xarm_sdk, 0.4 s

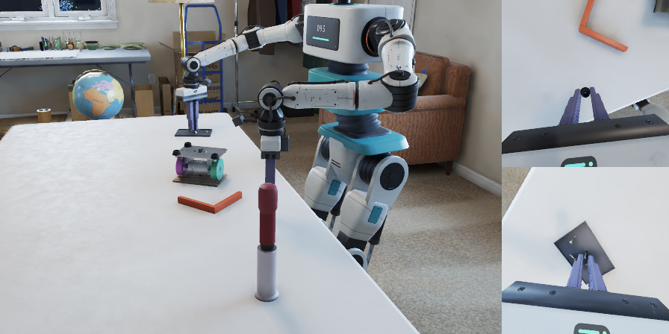R 441 -510 31, 0 0 -100, 91 41 0, 12. L 480 337 66, 0 0 -100, -43 -90 0, 23. Base. Camera 981 1400 572, -36 -87 -34, -92 39 0
right.set_servo_cartesian([440.9, -510.2, 30.7, 180.0, 0.0, 114.1])
right.set_gripper_position(81)
left.set_servo_cartesian([479.6, 336.9, 66.4, 179.9, -0.1, -25.8])
left.set_gripper_position(153)
base.move(0.0, 0.0, 0.0)

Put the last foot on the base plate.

right.set_servo_cartesian([440.9, -510.2, 30.7, 179.9, -0.1, 114.1])
left.set_servo_cartesian([483.7, 244.7, 90.1, 179.9, -0.2, -47.0])
left.set_gripper_position(87)
base.move(-0.1, -0.1, 0.0)
